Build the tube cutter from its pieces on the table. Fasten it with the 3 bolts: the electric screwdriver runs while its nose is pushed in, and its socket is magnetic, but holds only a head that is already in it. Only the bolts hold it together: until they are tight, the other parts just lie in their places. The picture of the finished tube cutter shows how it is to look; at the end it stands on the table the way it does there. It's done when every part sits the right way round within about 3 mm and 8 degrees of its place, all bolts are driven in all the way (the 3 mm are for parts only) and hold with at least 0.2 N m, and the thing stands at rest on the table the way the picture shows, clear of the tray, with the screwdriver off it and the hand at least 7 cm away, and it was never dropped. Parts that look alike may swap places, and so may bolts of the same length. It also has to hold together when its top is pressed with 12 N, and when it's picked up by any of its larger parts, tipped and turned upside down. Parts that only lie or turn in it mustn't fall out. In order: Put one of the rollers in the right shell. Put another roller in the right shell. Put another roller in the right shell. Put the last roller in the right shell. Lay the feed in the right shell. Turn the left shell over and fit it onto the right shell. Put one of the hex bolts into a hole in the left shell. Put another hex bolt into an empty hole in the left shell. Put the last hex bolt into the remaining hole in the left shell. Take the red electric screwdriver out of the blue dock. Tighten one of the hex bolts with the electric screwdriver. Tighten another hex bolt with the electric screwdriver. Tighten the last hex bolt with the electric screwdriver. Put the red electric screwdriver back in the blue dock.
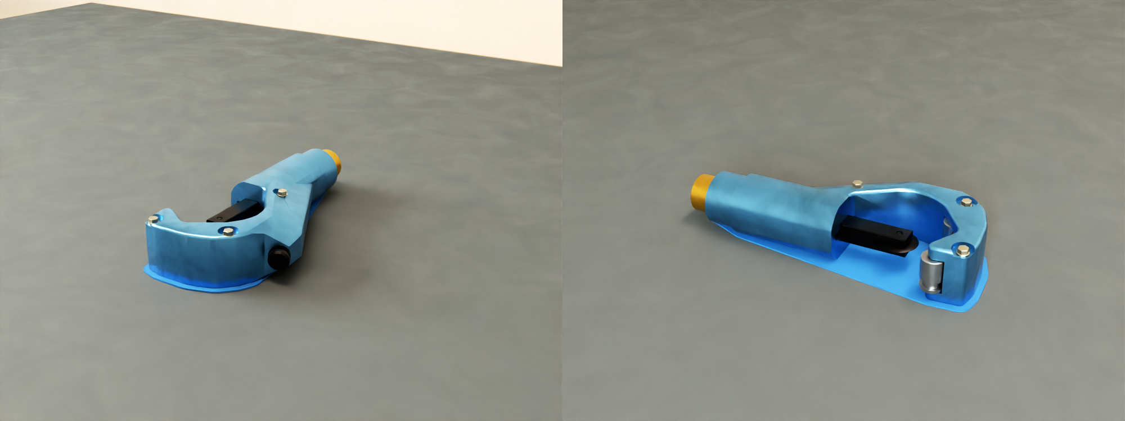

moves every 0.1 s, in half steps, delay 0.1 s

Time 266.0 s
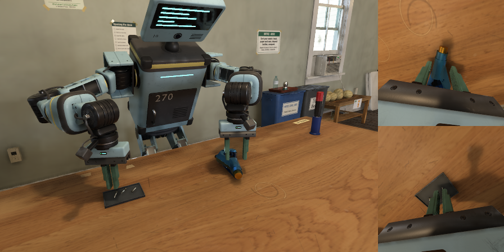C517 R440586387501600500400501501008e378532432 L534580415498600500400498502046e563523487

R496530507500496500500
R497528505
R499522502
R499518502
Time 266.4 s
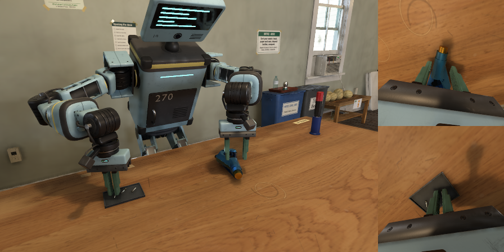C517 R439592389501600500400501499008e377534434 L534580415498600500400498502046e563523487

R501514502
R500510500
R500506500
hold
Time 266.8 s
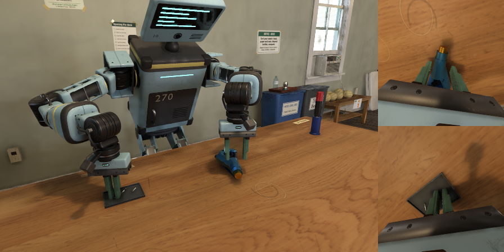C517 R439594389501600500400501499008e377535434 L534580415498600500400498502046e563523487

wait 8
R500504500502500499492
hold
hold
hold
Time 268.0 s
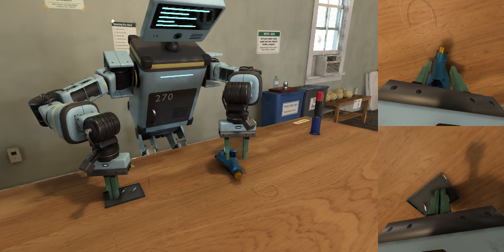C517 R439594389501600501400501499002e377535434 L534580415498600500400498502046e563523487

hold
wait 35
R501502502 L498498501500500500470
R501500502 L493494506496500501500
R503494503 L487486512491500506500
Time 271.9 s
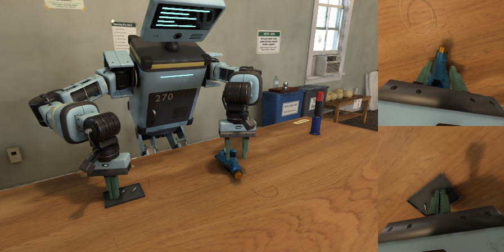C517 R439594389501600501400501499002e377535434 L534580415498600500400498502036e563523487

R507482504 L477472523486502510500
R512470507503504497500 L466458534479504516500
R526462518507508496500 L452444544472504520500
R539456531511512493500 L443436551467504524500
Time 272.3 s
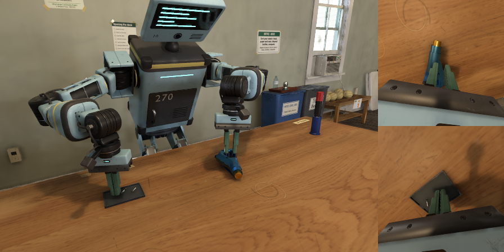C517 R440591390502600502400502500002e377534433 L529575419491599489400492504016e573523492

R555454543514516492500 L438434554466506526500
R566456550520520488500e525496487 L436436555466506526500
R574456559522522488500 L436432555465506524500
R580456563523522487500 L438430554465504524500
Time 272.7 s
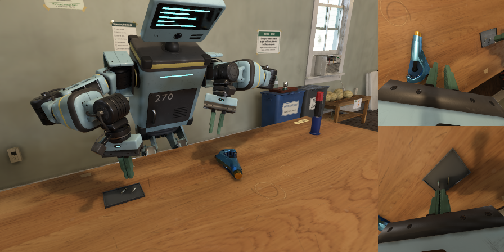C517 R451582398509599511401507512002e381533431 L516561431474590466404477512016e586524502

R574458565524522489500 L449440547470504521500
R569456562525522491500 L458450536476504517500
R566456561525522491500 L469464525483502513500
R571454562525522491500e532500487 L478476518490502509500
